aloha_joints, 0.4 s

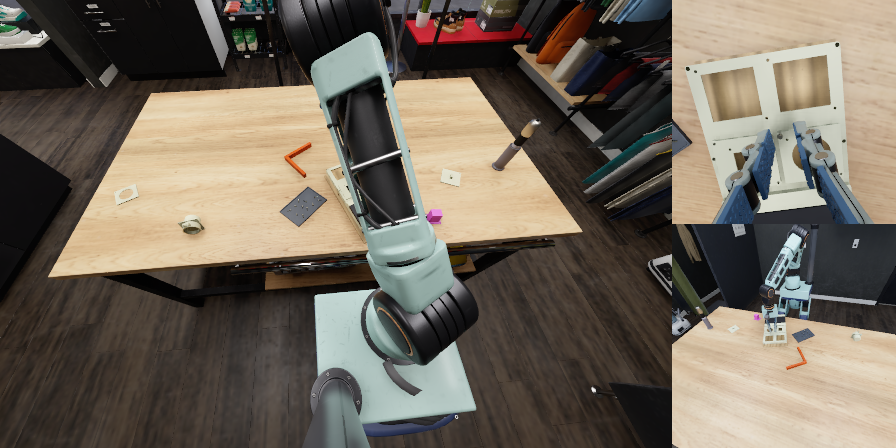R joints -27 43 -38 99 33 50 128, 539 -7 847, -1 0 -100, 45 -89 0, 24. Torso joints 309. Base. Camera -14 129 1428, 50 -5 -87, -9 -100 0
[-0.475, 0.743, -0.668, 1.734, 0.575, 0.871, 2.229, 0.18, 0.309, 0.000, 0.000, 0.000]

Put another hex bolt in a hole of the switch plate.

[-0.408, 0.708, -0.579, 1.731, 0.497, 0.853, 1.895, 0.18, 0.309, 0.000, 0.000, 0.000]
